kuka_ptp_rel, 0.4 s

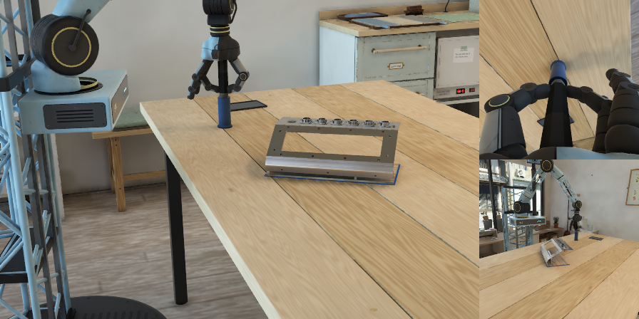R joints -25 35 31 115 -29 35 -90, 435 468 114, 1 5 -100, -97 26 1, 21, tips 0 -26 158, 30 94 176, 0 19 160, -30 95 176. Torso joints 464. Camera 408 -1680 579, 3 95 -31, 100 -4 -3

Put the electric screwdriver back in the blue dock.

PTP_REL {A1 -0.16, A2 0.31, A3 -0.19, A4 -0.13, A5 -0.19, A6 -0.15, A7 0.11}
GRIP(24.7)
SET_thumb({thumb_x 0.0, thumb_y -15.0, thumb_z 6.3})
SET_middle({middle_x 0.0, middle_y 21.7, middle_z 11.5})
